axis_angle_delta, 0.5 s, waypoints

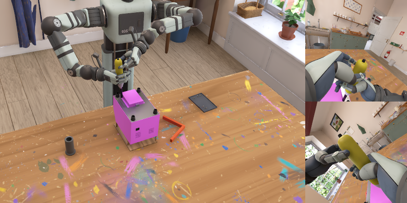R 527 -146 328, 1 99 11, 100 -2 0, 0, tips 12 46 97, 18 40 104, 4 34 101, -9 35 100. L 527 -194 380, -2 -91 -42, -100 2 0, 16, tips 13 -20 104, 12 -59 105, 6 -38 52, -8 -36 47. Base. Camera 1753 -579 1218, -71 32 -63, 37 93 7

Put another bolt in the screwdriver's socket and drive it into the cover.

right position: 0.0 0.0 -0.4; rotation: 0.17 0.71 -0.69 0.9; gripper: 0.0; thumb: 0.5 1.8 -1.1; index: -0.2 -1.8 -1.0; middle: 0.1 -0.2 -0.2; ring: 0.0 -0.1 -0.1
left position: 0.0 0.0 -0.2; rotation: 0.64 0.31 0.70 0.1; gripper: 0.1; thumb: 0.4 -3.6 -1.7; index: 0.7 3.6 -1.7; middle: 0.0 0.1 0.0; ring: 0.0 0.0 0.0
base: 0.0 0.0 0.0
